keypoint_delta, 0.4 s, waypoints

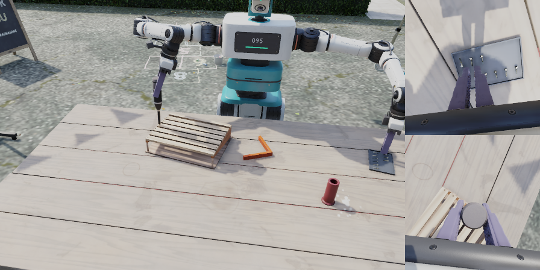R -197 634 1268, -35 94 -4, -11 0 99, 36. L 776 833 1122, 0 100 0, -44 0 -90, 9. Base. Camera 875, 0 56 83, 100 0 0

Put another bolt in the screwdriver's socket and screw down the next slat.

R498506500500500516503500485 L505519497496499497502499504 B500500500
